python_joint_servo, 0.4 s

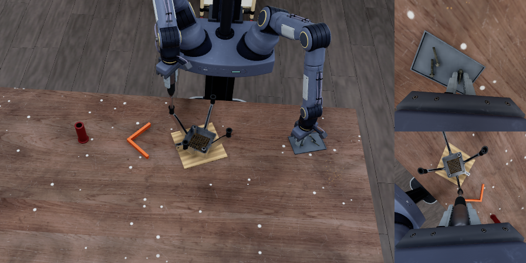R joints -20 16 -12 98 -18 69 -42, 435 -205 349, 0 0 -100, 84 -54 0, 31. L joints 11 55 -22 97 -1 22 20, 441 359 15, 0 0 -100, 66 -75 0, 13. Torso joints 574. Base. Camera 1623 -53 1661, -59 -2 -81, -7 100 2
right.servo_j([-0.356, 0.287, -0.215, 1.714, -0.306, 1.213, -0.727])
right.gripper.move(0.031)
left.servo_j([0.191, 0.961, -0.384, 1.696, -0.018, 0.382, 0.342])
left.gripper.move(0.013)
torso.move(0.574)
base.move(0.000, 0.000, 0.000)

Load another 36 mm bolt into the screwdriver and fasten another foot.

right.servo_j([-0.349, 0.297, -0.217, 1.725, -0.306, 1.190, -0.727])
right.gripper.move(0.000)
left.servo_j([0.192, 0.962, -0.384, 1.693, -0.018, 0.384, 0.342])
left.gripper.move(0.000)
